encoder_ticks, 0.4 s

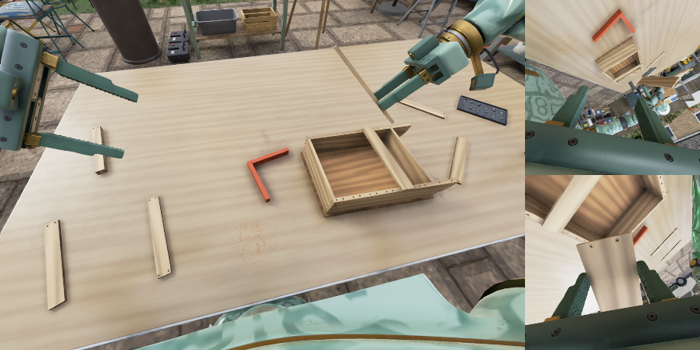R joints 114 76 -95 91 -77 98 110, 506 -349 198, 2 67 -74, -81 44 38, 66. L joints 66 40 -16 124 -110 115 79, 426 128 285, -1 -79 -61, 69 -44 57, 66. Torso joints 199. Base. Head -12 57. Camera 199 -15 458, 53 -11 -84, -21 -98 0
3346,2909,971,3085,1171,3164,3300,66,2796,2501,1869,3461,793,3354,2951,66,199,0,0,2048,1912,2695

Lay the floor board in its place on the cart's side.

3400,2977,941,3171,936,3262,3567,56,2771,2715,1833,3448,800,3433,2685,52,200,0,0,2048,1912,2695
